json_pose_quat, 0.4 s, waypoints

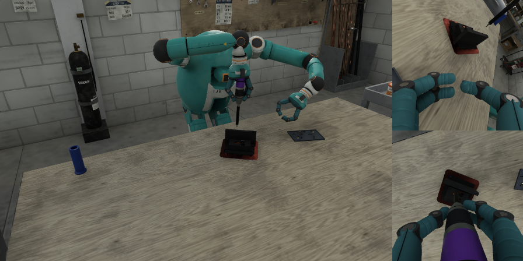R 501 -132 244, 1 3 -100, 21 98 3, 22, tips 0 -21 145, 12 17 145, -12 20 145. L 494 116 94, -3 -81 -59, -72 -39 57, 7, tips 0 13 129, 12 -11 131, -12 -11 130. Base. Camera 1411 -722 664, -81 35 -47, 41 91 -3
{"right": {"position": [0.501, -0.132, 0.244], "rotation": [0.002, 0.103, 0.995, 0.013], "gripper": 0.022, "thumb": [0.000, -0.021, 0.145], "index": [0.012, 0.017, 0.145], "middle": [-0.012, 0.020, 0.145]}, "left": {"position": [0.494, 0.116, 0.094], "rotation": [0.423, 0.816, -0.356, 0.168], "gripper": 0.007, "thumb": [0.000, 0.013, 0.129], "index": [0.012, -0.011, 0.131], "middle": [-0.012, -0.011, 0.130]}, "base": [0.000, 0.000, 0.000]}

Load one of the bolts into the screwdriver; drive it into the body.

{"right": {"position": [0.532, -0.193, 0.202], "rotation": [0.001, 0.103, 0.995, 0.019], "gripper": 0.008, "thumb": [0.000, 0.009, 0.131], "index": [0.012, -0.003, 0.137], "middle": [-0.012, -0.005, 0.133]}, "left": {"position": [0.545, 0.164, 0.083], "rotation": [0.178, 0.891, -0.411, 0.076]}}
